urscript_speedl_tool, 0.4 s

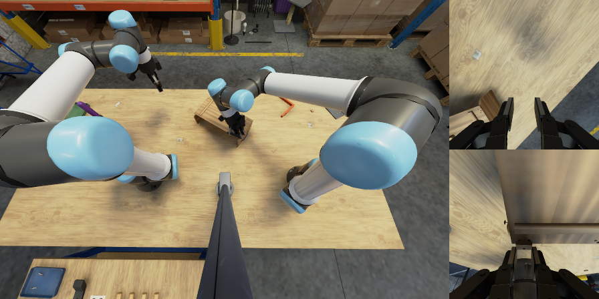R 85 696 374, 42 87 -27, 54 0 84, 21. L -338 579 585, 1 100 1, -56 0 83, 30. Camera 839, 0 93 38, 100 0 0

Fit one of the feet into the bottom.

speedl(in_tool([0.004, 0.000, 0.006, 0.00, 0.00, 0.00]), a=5) # right
rq_move(255) # right
speedl(in_tool([0.000, 0.000, 0.000, 0.00, 0.00, 0.00]), a=5) # left
rq_move(165) # left
